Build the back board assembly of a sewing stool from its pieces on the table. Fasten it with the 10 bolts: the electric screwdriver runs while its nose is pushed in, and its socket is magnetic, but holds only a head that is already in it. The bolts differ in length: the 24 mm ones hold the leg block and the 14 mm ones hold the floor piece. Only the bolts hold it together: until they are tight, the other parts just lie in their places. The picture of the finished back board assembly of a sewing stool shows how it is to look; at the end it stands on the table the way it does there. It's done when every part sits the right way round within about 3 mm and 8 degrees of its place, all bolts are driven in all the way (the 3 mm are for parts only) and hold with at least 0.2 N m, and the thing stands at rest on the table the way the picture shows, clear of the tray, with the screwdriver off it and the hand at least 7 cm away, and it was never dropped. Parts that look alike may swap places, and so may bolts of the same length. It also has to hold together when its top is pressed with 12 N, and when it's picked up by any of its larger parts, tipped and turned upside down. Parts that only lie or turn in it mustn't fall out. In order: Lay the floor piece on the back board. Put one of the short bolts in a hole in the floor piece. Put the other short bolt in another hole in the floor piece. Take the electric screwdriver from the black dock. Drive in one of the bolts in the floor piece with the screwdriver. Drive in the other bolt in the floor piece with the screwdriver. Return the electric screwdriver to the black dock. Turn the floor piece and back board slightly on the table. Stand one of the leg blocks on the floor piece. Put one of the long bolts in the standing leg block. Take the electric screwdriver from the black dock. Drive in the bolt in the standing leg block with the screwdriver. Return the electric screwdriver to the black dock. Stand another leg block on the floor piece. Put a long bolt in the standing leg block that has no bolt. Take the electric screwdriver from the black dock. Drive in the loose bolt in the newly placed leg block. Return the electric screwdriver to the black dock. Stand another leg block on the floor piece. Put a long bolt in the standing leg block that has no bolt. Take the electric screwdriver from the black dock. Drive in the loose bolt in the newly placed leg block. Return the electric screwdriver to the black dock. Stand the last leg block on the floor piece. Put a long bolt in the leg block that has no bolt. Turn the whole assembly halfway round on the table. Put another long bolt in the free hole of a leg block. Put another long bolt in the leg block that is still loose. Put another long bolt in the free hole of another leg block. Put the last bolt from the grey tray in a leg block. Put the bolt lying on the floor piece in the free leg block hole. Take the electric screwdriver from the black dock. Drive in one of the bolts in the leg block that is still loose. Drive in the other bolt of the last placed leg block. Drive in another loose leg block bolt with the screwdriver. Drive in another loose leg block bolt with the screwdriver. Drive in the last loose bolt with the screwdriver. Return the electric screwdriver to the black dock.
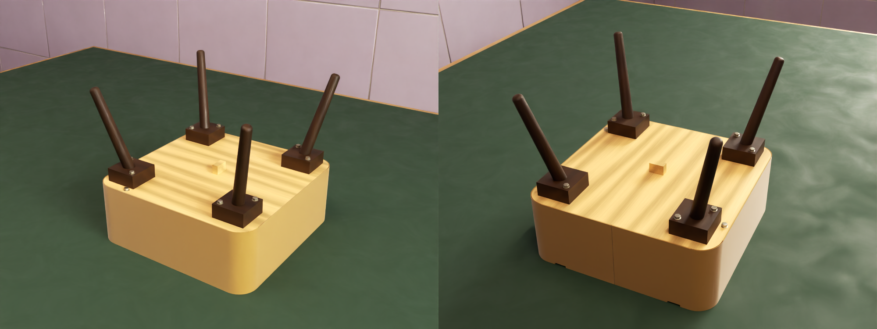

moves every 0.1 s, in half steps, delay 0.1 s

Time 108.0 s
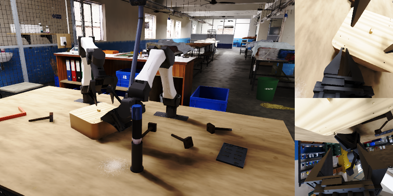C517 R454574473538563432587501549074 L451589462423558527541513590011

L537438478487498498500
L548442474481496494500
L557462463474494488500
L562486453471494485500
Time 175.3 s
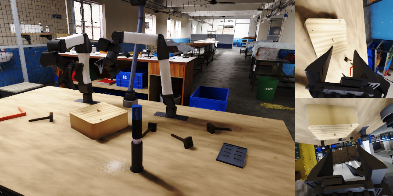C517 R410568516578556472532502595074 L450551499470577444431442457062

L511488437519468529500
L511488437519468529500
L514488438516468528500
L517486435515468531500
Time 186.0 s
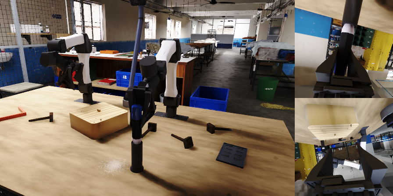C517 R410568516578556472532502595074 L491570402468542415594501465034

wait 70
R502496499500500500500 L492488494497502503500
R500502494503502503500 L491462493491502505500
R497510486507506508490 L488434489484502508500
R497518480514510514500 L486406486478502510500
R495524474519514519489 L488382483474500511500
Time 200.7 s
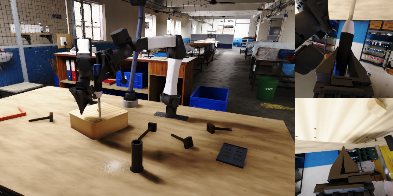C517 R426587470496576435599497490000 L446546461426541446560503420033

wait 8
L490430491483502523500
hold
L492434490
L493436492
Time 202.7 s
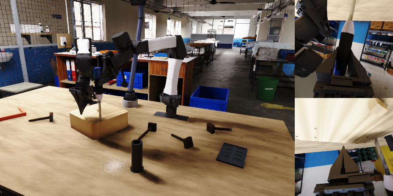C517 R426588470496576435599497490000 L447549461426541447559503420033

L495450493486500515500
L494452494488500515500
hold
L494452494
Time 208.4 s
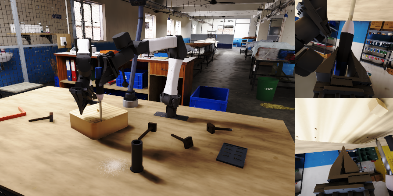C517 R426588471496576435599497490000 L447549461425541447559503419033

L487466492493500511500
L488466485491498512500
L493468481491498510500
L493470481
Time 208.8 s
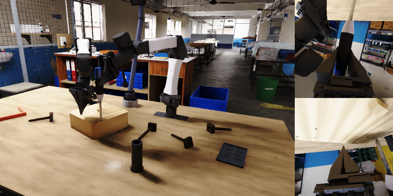C517 R426588471496576435599497490000 L447549461426540446560502420033

L499476485492500507500
L506482492493498505500
L508486497497500503500
L507488502
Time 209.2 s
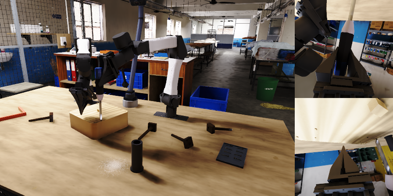C517 R426588471496576435599497490000 L448549461426540447559503419033

L503488508499502504500
L498488513
L493484511500502506500
L489478510499502509500
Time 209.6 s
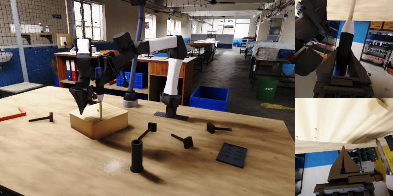C517 R426588471496576435599497490000 L448549461425540447559503419033

L483472506497500510500
L480466498494500513500
L482464491491500512500
L486462484491500512500
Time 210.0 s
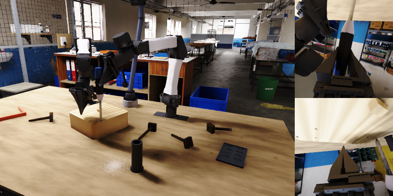C517 R426588471496576435599497490000 L447549461426540447559503419033

L491464480491498510500
L493468481490500508500
L500474489491500505500
L509480495495500504500
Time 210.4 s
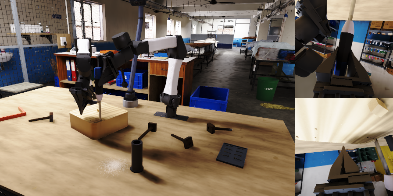C517 R426588471496576435599497490000 L447549460426540446559502420033

L508484504499500503500
L504486511499502504500
L499484515
L498480511499502509500
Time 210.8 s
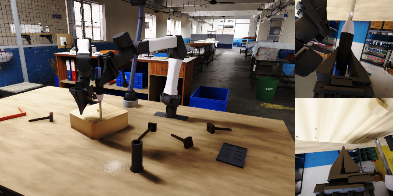C517 R426588471496576435599497490000 L447549461425540447559503419033

L493478505498500507500
L490476497496500508500
L490474495
L490474495496500508500
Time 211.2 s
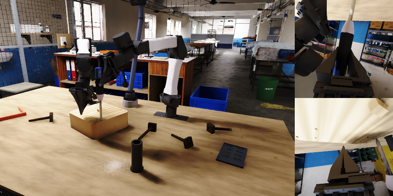C517 R426588471496576435599497490000 L447549461426540447559503419033

hold
hold
hold
hold
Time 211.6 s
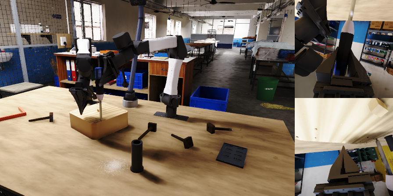C517 R426588471496576435599497490000 L447549461426541447559503419033

hold
hold
hold
hold
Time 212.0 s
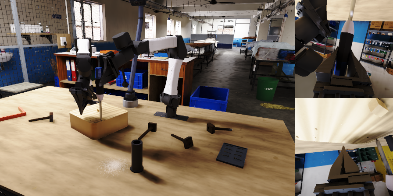C517 R426588471496576435599497490000 L447549461426541447559503419033

hold
hold
hold
hold
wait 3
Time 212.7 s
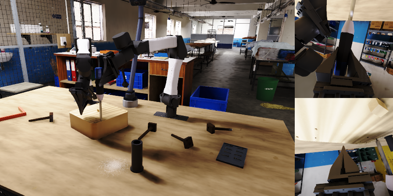C517 R426588471496576435599497490000 L447549461426541447559503419033

hold
hold
hold
hold
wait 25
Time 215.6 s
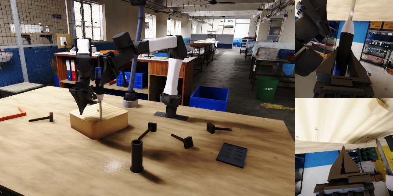C517 R426588471496576435599497490000 L447549461426541447559503419033

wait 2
R498514501
hold
R498514501 L489474498
L485472501497502510500
L482468504496502512500
L481466500494502513500
L481464494492500513500
L491468486491498510500
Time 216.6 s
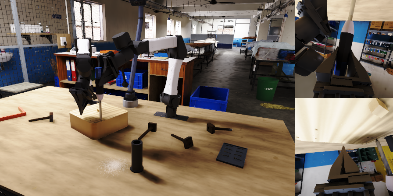C517 R425588471496576435599497490000 L447549462425540447559503419033

L500474483491498505500
L505480490493498505500
L508486497497500503500
L508490504499502503500
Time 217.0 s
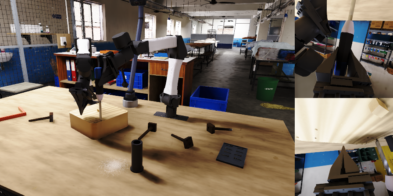C517 R425588471496576435599497490000 L447549461426540446559502420033

L504492511501502504500
L499488515500502506500
L492484513501502508500
L486478507499502509500
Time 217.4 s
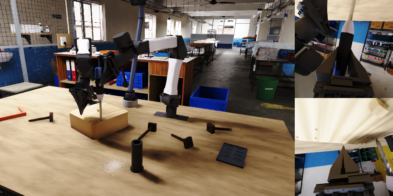C517 R425588471496576435599497490000 L447549462425540447559503419033

L479470501495502510500
L479466495491500512500
L481462488
L486462479489498510500
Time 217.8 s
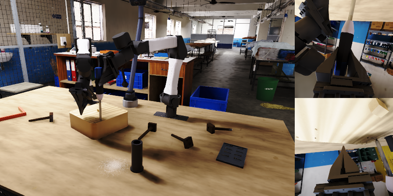C517 R425588471496576435599497490000 L446549462425540447559503419033

L493464475488498508500
L499468479489498506500
L503472480491498505500
L509480488494498502500
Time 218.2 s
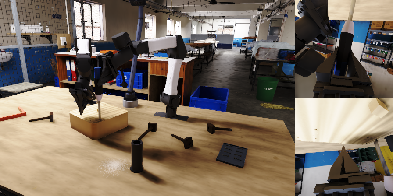C517 R425588471496576435599497490000 L447549461425540447559502419033

L512486498496498501500
L510490509498500501500
L507490514501502502500
L501488515500502506500
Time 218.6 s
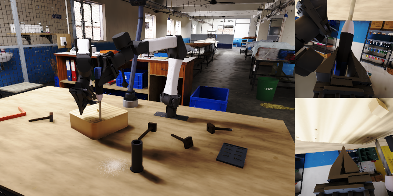C517 R425588471495576435599497490000 L447549461425540447559503419033

L494482513499502509500
L487476507497502510500
L482470498493500511500
L485466488491498512500
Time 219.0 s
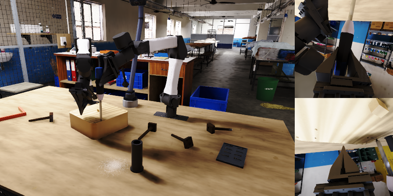C517 R425588471495576435599497490000 L447549462425540448558504419033

L490466482491498510500
L493470486
L493474492494500508500
hold
L495474491
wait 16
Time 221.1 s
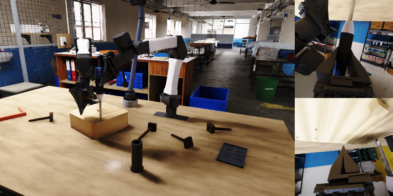C517 R425588471495576435599497490000 L447549462425540447559503419033

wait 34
L495474491494500506500
L497474484491498505500
L499472479489498506500
L499472479489498506500
L497472480
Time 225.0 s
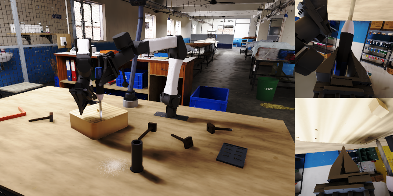C517 R425588471495576435599497490000 L448549461426540446559502420033

L496472482
L498470484
L505476490493498505500
L508480499495500504500
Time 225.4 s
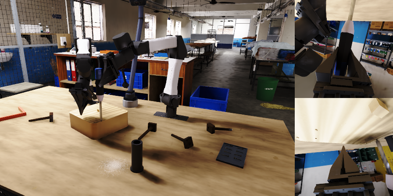C517 R425588471495576435599497490000 L448550460426541447559502419033

L501482510500502506500
L493480515501504508500
L488476513500502511500
L485470505498502513500
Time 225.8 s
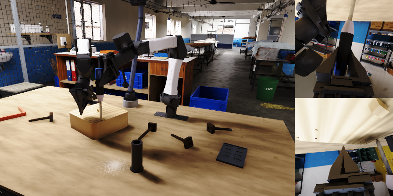C517 R425588471495576435599497490000 L447550461425541448558503419033

L481462500495502515500
L481456494490500514500
L485456486
L489456481488498513500
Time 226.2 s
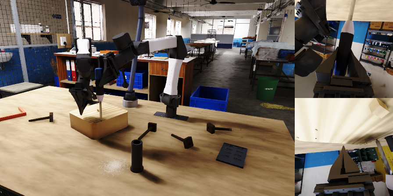C517 R425588471495576435599497490000 L447550461426540447559503420033

L493460479488498508500
L496466482489500506500
L502474489491500505500
L509480495495500504500
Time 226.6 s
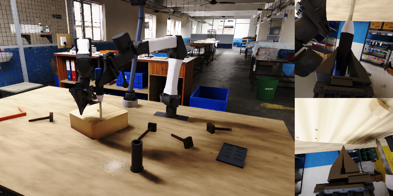C517 R425588471495576435599497490000 L448550460426541447559502419033

L507484502497500503500
L505486509499502504500
L502484516500502506500
L496482518501502508500
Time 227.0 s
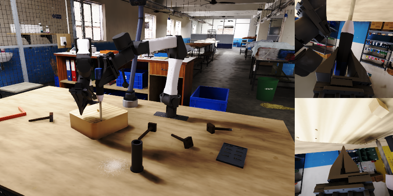C517 R425588471495576435599497490000 L448550461425541448558503419033

L488474513500502511500
L480468509496502512500
L478460504494502513500
L479456495490502514500
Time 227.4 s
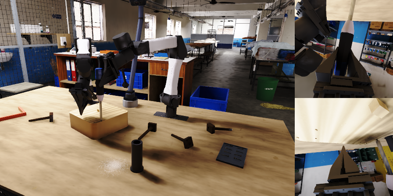C517 R425588471495576435599497490000 L447550461426541447559503419033

L486456484489500512500
L493458479489500510500
L498464484490500508500
L504472488492500507500
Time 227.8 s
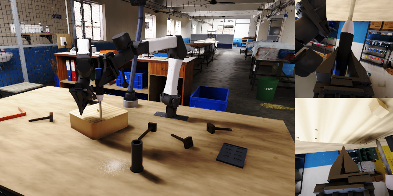C517 R425588471495576435599497490000 L448550460426541447559502420033

L507480495496500506500
L504482501498500505500
L499478504496500506500
L496474506494500508500
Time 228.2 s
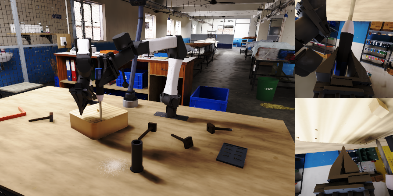C517 R425588471495576435599497490000 L448550461425541447559503419033

L497472503
hold
hold
hold
